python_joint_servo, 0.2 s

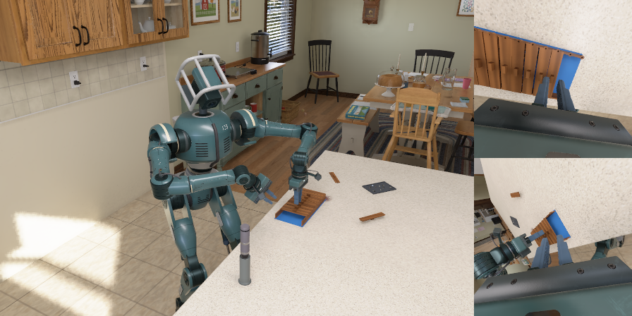R joints 79 23 -82 96 -83 52 67, 451 91 179, 0 71 -71, 0 -71 -71, 17. L joints 74 65 -83 116 -99 87 78, 396 283 90, 0 0 -100, 45 -89 0, 17. Torso joints 341. Base. Camera 1631 -801 985, -79 48 -39, 52 85 0
right.servo_j([1.384, 0.409, -1.432, 1.679, -1.449, 0.910, 1.164])
right.gripper.move(0.017)
left.servo_j([1.295, 1.139, -1.441, 2.031, -1.732, 1.517, 1.359])
left.gripper.move(0.017)
torso.move(0.341)
base.move(0.000, 0.000, 0.000)

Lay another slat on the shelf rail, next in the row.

left.servo_j([1.299, 1.133, -1.442, 2.010, -1.745, 1.527, 1.371])
left.gripper.move(0.021)
